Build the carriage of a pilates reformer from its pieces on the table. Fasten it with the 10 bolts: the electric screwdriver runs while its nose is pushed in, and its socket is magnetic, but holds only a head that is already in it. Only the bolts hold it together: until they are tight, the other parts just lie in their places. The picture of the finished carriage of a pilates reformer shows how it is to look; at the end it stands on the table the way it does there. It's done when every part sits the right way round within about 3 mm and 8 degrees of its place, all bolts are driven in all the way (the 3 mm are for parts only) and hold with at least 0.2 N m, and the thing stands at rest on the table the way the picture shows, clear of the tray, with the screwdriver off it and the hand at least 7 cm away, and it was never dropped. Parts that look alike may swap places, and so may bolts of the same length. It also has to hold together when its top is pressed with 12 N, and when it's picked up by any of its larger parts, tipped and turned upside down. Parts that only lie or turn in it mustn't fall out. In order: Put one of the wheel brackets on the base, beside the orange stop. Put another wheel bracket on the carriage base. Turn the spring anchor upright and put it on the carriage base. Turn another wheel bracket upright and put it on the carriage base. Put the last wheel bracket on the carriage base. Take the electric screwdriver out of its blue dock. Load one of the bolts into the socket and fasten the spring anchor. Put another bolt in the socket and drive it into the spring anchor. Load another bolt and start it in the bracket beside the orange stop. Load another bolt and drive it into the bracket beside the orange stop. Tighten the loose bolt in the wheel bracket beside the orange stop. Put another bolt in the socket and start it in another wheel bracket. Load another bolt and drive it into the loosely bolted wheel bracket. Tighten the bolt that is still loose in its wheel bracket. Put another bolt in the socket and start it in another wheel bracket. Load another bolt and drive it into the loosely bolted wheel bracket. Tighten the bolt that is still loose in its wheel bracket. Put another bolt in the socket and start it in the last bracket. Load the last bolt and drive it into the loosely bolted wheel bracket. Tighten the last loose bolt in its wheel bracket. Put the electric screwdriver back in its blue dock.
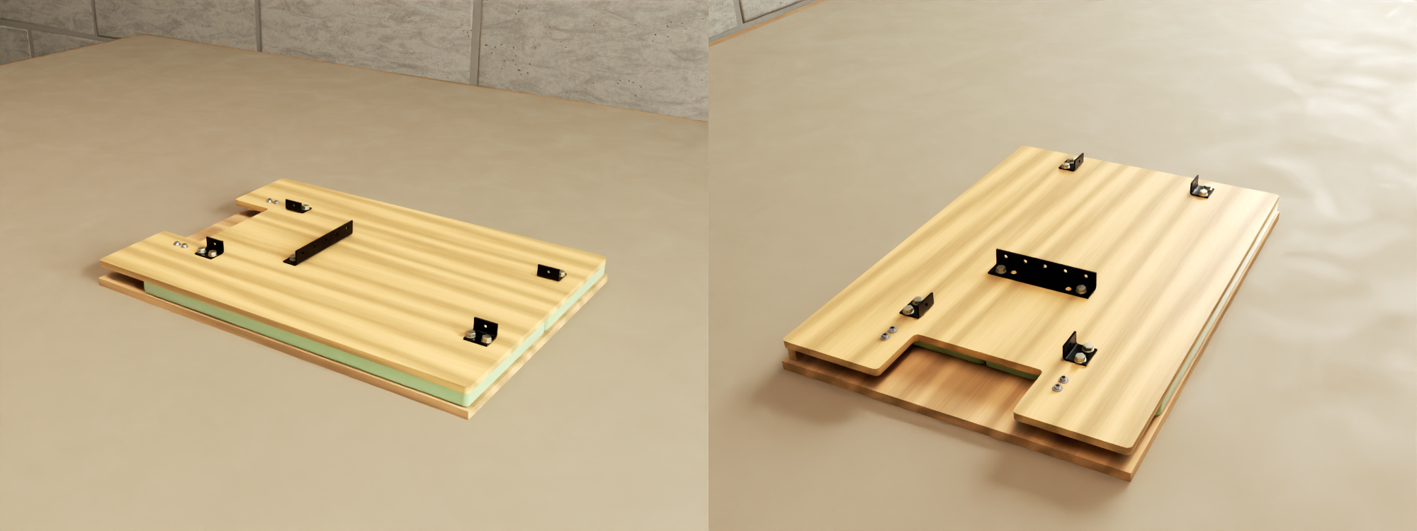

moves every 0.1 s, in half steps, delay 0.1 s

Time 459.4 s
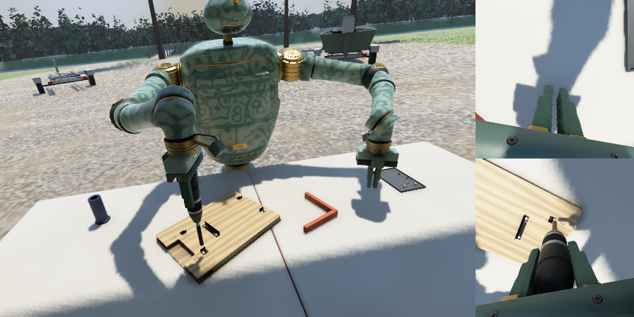C526 R466586375499600498490498401035e419545426 L604623431496600495594502466008e624547500

L590498521475552513500
L588498522476552514500
L575498523480546514500
L562498521485538514500
L544498515490528511500
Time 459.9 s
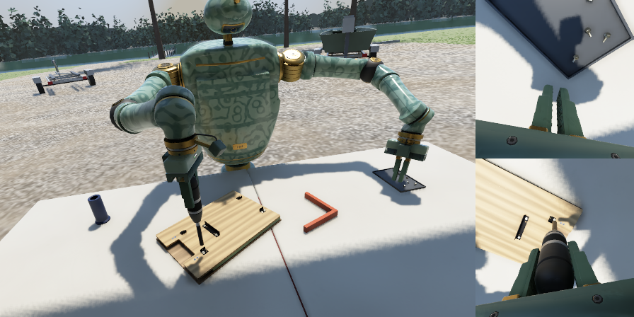C526 R466586375499600498490498401035e419545426 L626623436477595480569502428008e628544515

L526500508494518506500
L511500503497510502500
hold
hold
hold
hold
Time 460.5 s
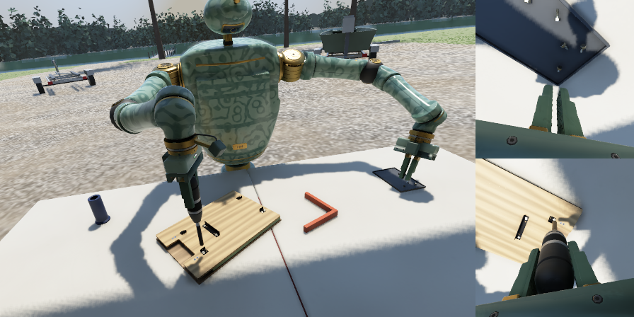C526 R466586375499600498490498401035e419545426 L631623438470593479560501420008e628544515

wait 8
L499500503
L499506503
L498512501
L500520500
L500524500
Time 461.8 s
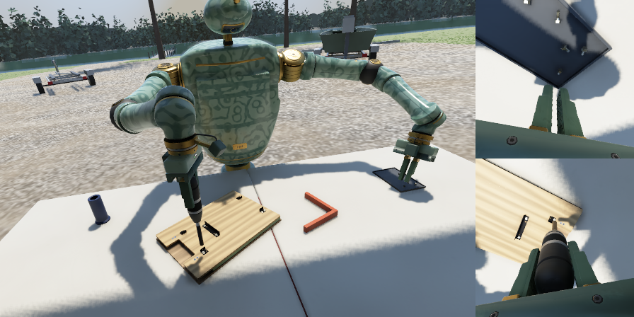C526 R466586375499600498490498401035e419545426 L631625438470593479560501420008e628545515

L498524501
L501518502e499500491
L501512502
L500508500
L498506501
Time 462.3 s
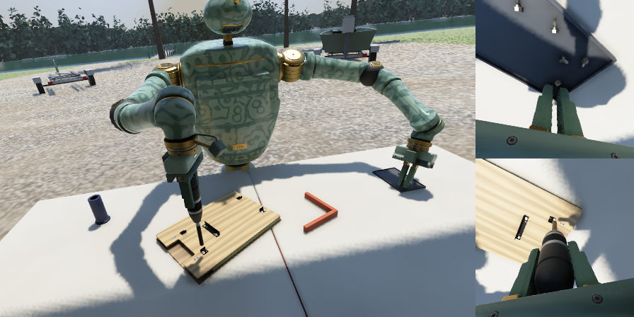C526 R466586375499600498490498401035e419545426 L631630438470593479560501420008e627547512

L498504501
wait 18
L501500502
hold
hold
hold
hold
hold
